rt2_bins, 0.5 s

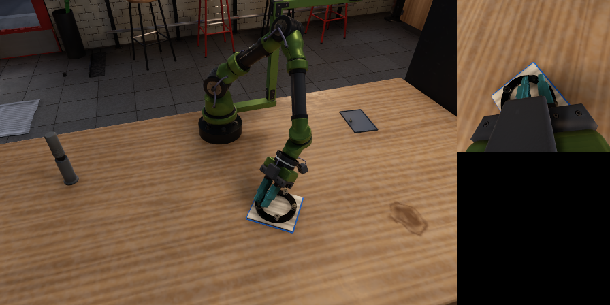R 421 23 43, 25 -57 -78, -92 -40 0, 20. Camera 1023 -227 782, -74 19 -65, 26 96 -2

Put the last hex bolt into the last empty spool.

0 99 172 157 148 137 139 226
